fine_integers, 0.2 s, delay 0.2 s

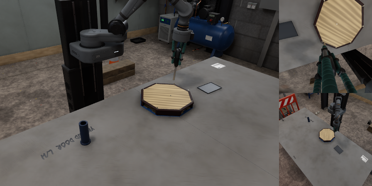R 428 372 210, -4 -1 -100, 42 -91 -1, 35. Base. Camera 1184 -618 715, -63 58 -52, 66 75 4
42794,37226,20966,-30634,-6806,605,3548,0,0,0

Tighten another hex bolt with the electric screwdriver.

43433,37861,20666,-30527,-6828,420,2633,5,-7,0
